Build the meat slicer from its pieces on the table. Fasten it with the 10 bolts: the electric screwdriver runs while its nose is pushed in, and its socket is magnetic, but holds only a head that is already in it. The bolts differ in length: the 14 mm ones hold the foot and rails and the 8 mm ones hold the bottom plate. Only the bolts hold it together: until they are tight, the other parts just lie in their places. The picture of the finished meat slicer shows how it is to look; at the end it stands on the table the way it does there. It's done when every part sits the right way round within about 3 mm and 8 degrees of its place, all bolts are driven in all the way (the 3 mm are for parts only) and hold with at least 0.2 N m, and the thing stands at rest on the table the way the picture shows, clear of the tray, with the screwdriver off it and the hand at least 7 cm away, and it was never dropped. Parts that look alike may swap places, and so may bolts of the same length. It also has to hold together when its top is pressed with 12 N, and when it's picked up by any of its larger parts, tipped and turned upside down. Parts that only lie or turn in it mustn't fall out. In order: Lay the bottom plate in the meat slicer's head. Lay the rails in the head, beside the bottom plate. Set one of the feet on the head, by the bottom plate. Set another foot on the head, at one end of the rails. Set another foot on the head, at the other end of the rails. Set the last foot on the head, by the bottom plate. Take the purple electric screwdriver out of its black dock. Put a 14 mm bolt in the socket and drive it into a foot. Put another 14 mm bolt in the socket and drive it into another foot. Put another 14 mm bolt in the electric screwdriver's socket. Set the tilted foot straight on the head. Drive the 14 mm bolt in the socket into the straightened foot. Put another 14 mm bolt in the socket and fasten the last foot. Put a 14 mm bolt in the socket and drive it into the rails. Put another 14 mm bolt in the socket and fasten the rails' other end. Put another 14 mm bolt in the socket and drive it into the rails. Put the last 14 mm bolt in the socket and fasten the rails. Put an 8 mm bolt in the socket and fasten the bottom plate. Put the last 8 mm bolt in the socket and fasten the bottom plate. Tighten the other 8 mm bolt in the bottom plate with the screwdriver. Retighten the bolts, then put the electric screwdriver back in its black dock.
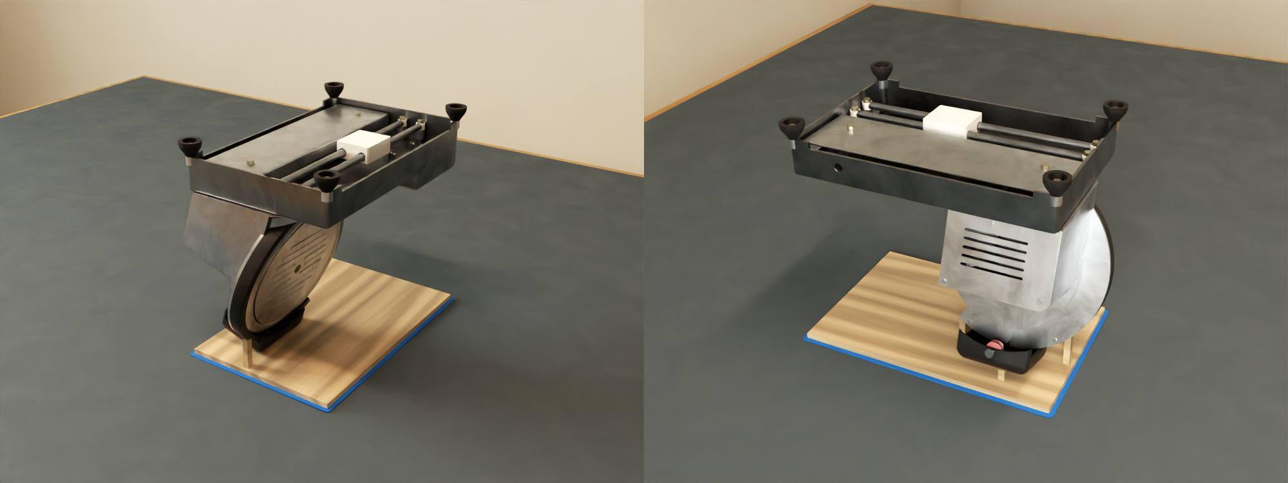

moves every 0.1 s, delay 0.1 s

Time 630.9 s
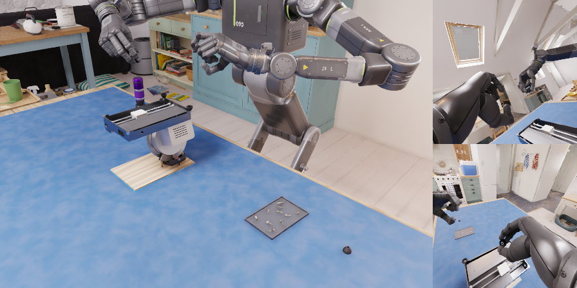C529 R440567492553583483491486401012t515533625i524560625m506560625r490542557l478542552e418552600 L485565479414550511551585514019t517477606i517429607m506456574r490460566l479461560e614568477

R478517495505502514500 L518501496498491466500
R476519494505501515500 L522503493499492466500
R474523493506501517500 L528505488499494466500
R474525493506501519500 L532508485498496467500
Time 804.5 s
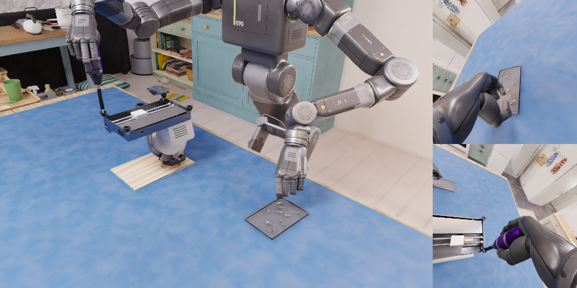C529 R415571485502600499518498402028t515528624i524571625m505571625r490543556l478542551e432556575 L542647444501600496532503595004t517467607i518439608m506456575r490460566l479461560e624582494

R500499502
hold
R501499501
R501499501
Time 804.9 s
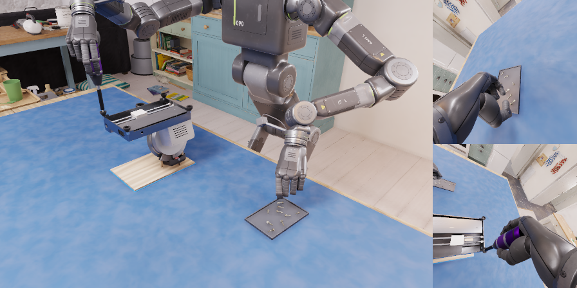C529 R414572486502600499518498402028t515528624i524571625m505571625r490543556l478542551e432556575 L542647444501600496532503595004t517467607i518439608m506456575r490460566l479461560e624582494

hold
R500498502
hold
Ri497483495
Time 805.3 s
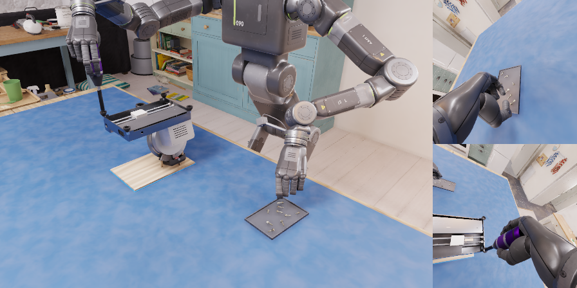C529 R415572485502600499518498402028t515528624i524571625m505571625r490543556l478542551e432556575 L542647444501600496532503595004t517467607i518439608m506456575r490460566l479461560e624582494

Rt503530489
Re506505494
hold
hold
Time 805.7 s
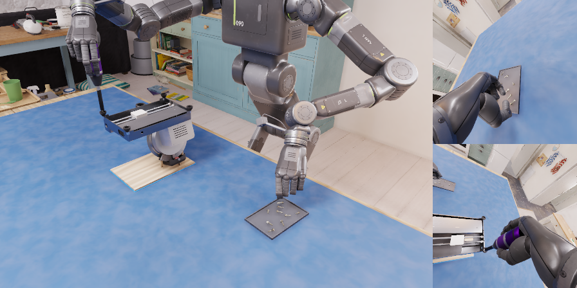C529 R415572486502600498518498402028t515527624i523571625m505570625r490543556l478542551e432557574 L542647444501600496532503595004t517467607i518439608m506456575r490460566l479461560e624582494

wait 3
R500499501
hold
R500500502
R500500502
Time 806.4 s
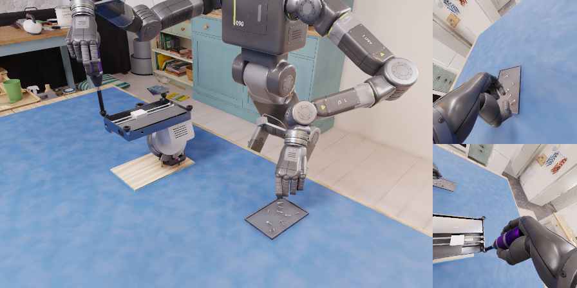C529 R415572485502600499518498402028t515527624i523571625m505570625r490543556l478542551e433558573 L542647444501600496532503595004t517467607i518439608m506456575r490460566l479461560e624582494

R500500502
Rt502531488i499484495
R501499502
hold
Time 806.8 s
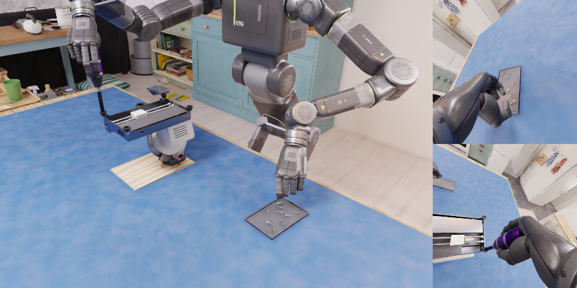C529 R414573485502600499518498402028t515527624i523571625m505570625r490543556l478542551e433558574 L542647444501600496532503595004t517467607i518439608m506456575r490460566l479461560e624582494

hold
hold
R500500501
hold
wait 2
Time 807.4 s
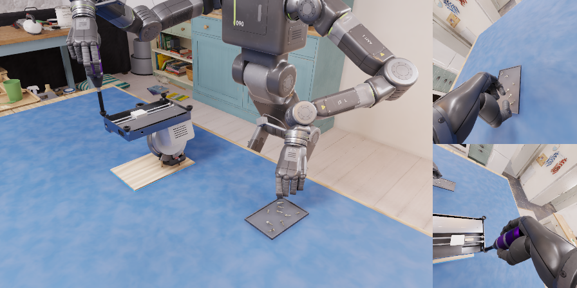C529 R415573485502600499518498402028t515527624i524570625m505570625r490543556l478542551e433559574 L542647444501600496532503595004t517467607i518439608m506456575r490460566l479461560e624582493

hold
Re504504496
hold
Rt504531489
Rt504531488
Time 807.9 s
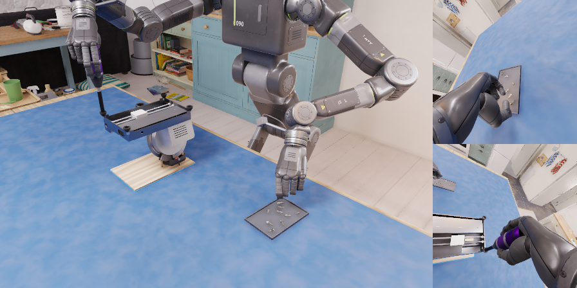C529 R415573485502600498518498402028t514527624i524570625m505570625r490543556l478542551e434559573 L542647444501600496532503595004t517467607i518439608m506456575r490460566l479461560e624582493

hold
hold
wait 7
Rt504531488
hold
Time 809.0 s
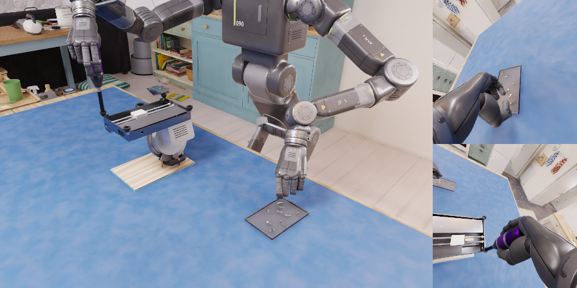C529 R415573485502600499518498402028t515527624i524570625m505570625r490543556l478542551e434559573 L542647444501600496532503595004t517467607i518439608m506456575r490460566l479461560e624582493

hold
R500499501
R501498500i497484495
hold
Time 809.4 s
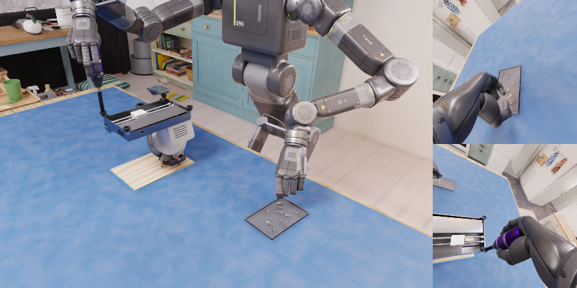C529 R415573485502600499518498402028t515527624i524570625m505570625r490543556l478542551e434559573 L542647444501600496532503595004t517467607i518439608m506456575r490460566l479461560e624582493

R502498502
R501498503
R500497504
R498497503m501485494
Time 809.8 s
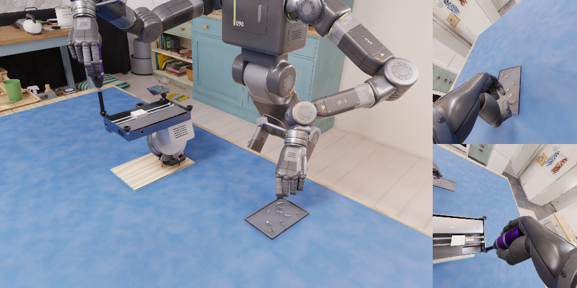C529 R415573485502600499518499402028t516527624i523571625m505570625r490543556l478542551e434560573 L542647444501600496532503595004t517467607i518439608m506456575r490460566l479461560e624582493

R497497502
R498498501
R499498500t502531488
R500498499i498484496
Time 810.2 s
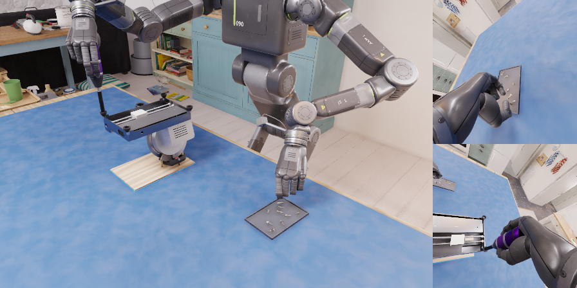C529 R414573486502600499518498402028t516527624i523571625m506570625r490543556l478542551e434559573 L542647444501600496532503595004t517467607i518439608m506456575r490460566l479461560e624582493

R501498499
R502499500
R503499501
R502499502
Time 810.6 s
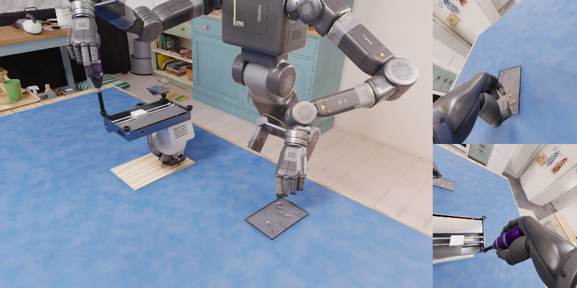C529 R415573485502600499518498402028t516527624i523571625m506570625r490543556l478542551e434559572 L542647444501600496532503595004t517467607i518439608m506456575r490460566l479461560e624582493

R502499503
R500499504
R499499505
R498499504
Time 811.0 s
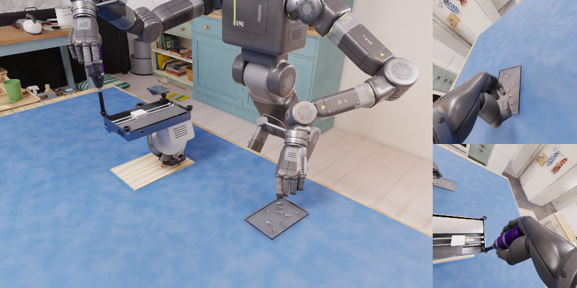C529 R415573485502600499518498402028t516527624i523571625m506570625r490543556l478542551e434560573 L542647444501600496532503595004t517467607i518439608m506456575r490460566l479461560e624582493

R497499502
hold
R499498500
R501498500
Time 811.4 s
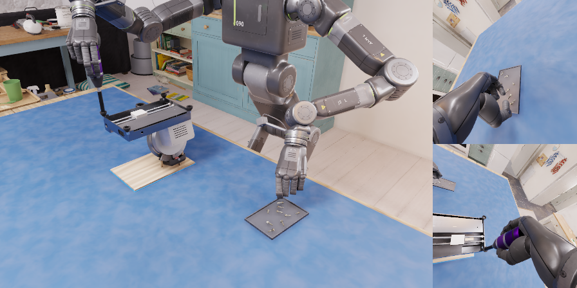C529 R414573486502600498518498402028t516527624i523571625m506570625r490543556l478542551e434560573 L542647444501600496532503595004t517467607i518439608m506456575r490460566l479461560e624582493

hold
Rt501531488
hold
hold
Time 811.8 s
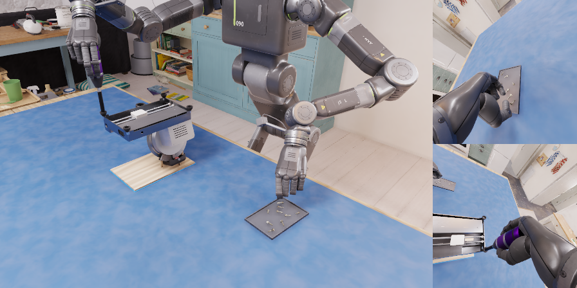C529 R415573485502600499518498402028t516527624i523571625m506570625r490543556l478542551e434559572 L542647444501600496532503595004t517467607i518439608m506456575r490460566l479461560e624582493

Rt502531488
hold
Re507503494
Rt503531488
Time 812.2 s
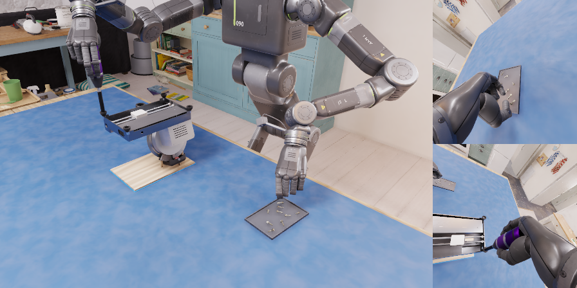C529 R415573485502600499518498402028t515527624i523571625m506570625r490543556l478542551e434559572 L542647444501600496532503595004t517467607i518439608m506456575r490460566l479461560e624582493

hold
hold
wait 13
R501500501
R500503502
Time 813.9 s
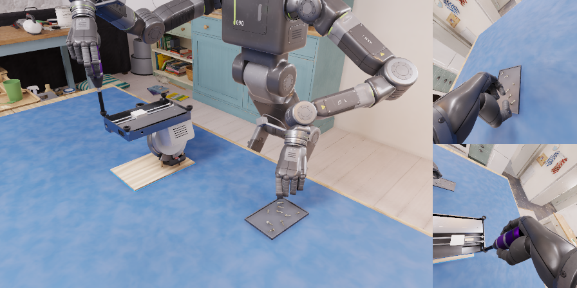C529 R415573485502600499518498402028t515527624i523571625m507570625r490543556l478542551e436560571 L542647444501600496532503595004t517467607i518439608m506456575r490460566l479461560e624581494

R500505502
R499506502
R499506501t504531488
R499507501m499485494
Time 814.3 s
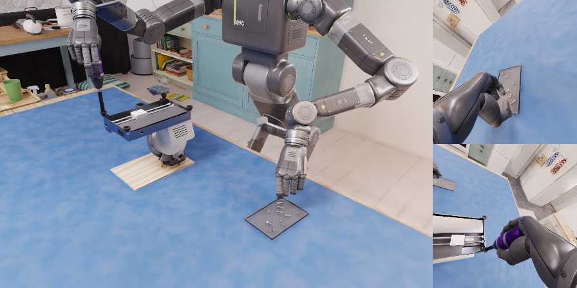C529 R415574485501600498518498402028t515527624i523571625m507570625r490543556l478542551e436561571 L542646444501600496532503595004t517467607i518439608m506456575r490460566l479461560e624581494

R500507501
R500507502t503531488
R499508502
hold
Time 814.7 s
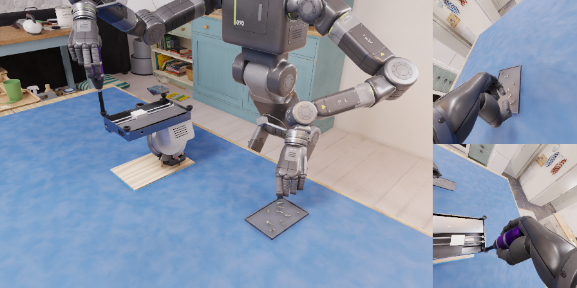C529 R415574485501600498518498402028t516527624i523571625m505570625r490543556l478542551e436561571 L542646444501600496532503595004t517467607i518439608m506456575r490460566l479461560e624582494

R499508501t502531488
R499509501501500499500
hold
hold
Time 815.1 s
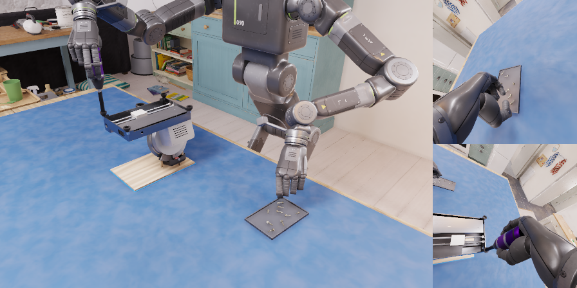C529 R415575485502600498518498402028t516527624i523571625m505570625r490543556l478542551e436562571 L542646444501600496532503595004t517467607i518439608m506456575r490460566l479461560e624582494

R499510501
hold
hold
hold
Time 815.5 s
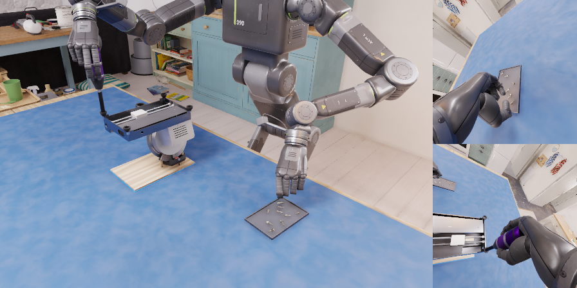C529 R415575485502600498518498402028t516527624i523571625m505570625r490543556l478542551e436562571 L542646444500600496532503595004t517467607i518439608m506456575r490460566l479461560e624582494

hold
hold
hold
R498510501
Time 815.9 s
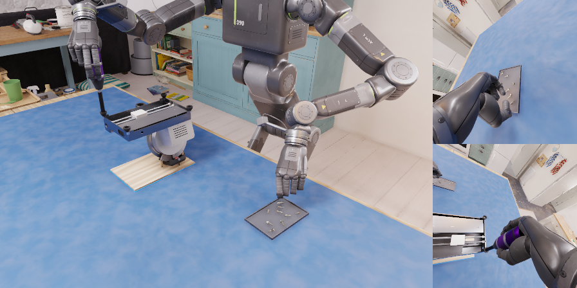C529 R415575485502600498518498402028t516527624i523571625m505570625r490543556l478542551e436562571 L542646444500600496532503595004t517467607i518439608m506456575r490460566l479461560e624582494

hold
hold
hold
hold
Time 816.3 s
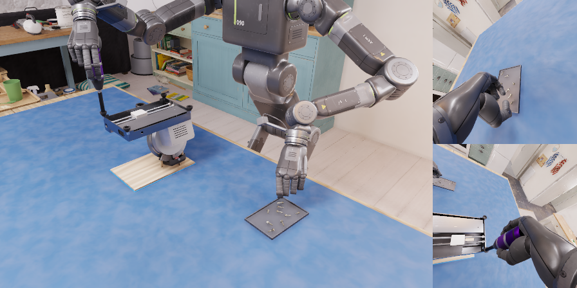C529 R415575485502600498518498402028t516527624i523571625m505570625r490543556l478542551e436562571 L542646444500600496532503595004t517467607i518439608m506456575r490460566l479461560e624582494

R499510502t502531488
hold
hold
hold
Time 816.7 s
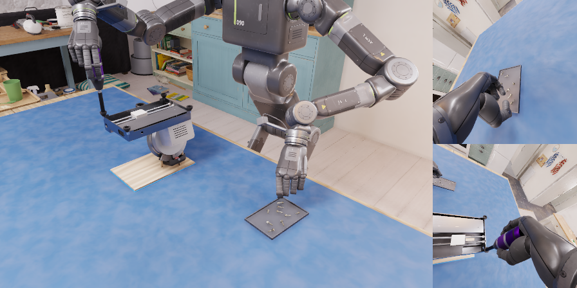C529 R415575485502600498518498402028t515527624i523571625m505570625r490543556l478542551e436562572 L542646444500600496532503595004t517467607i518439608m506456575r490460566l479461560e624582494

R498510501
hold
hold
Rm501485495
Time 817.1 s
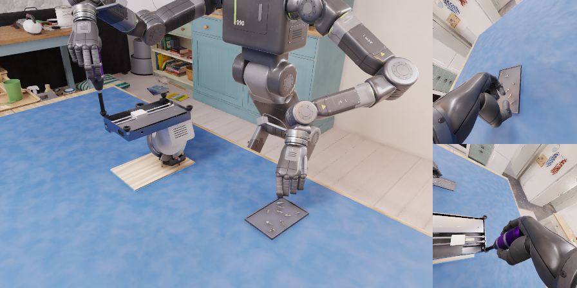C529 R415575485502600498518498402028t515527624i523571625m505570625r490543556l478542551e436562572 L542646444500600496532503595004t517467607i518439608m506456575r490460566l479461560e624582494

R499510501
hold
hold
hold
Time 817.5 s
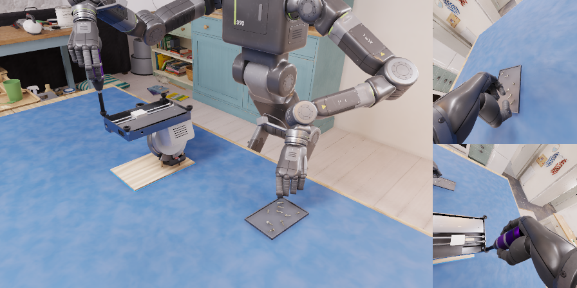C529 R415576485502600498518498402028t515527624i523571625m506570625r490543556l478542551e436562572 L542646444501600496532503595004t517467607i518439608m506456575r490460566l479461560e624582494

hold
R499510502
hold
hold
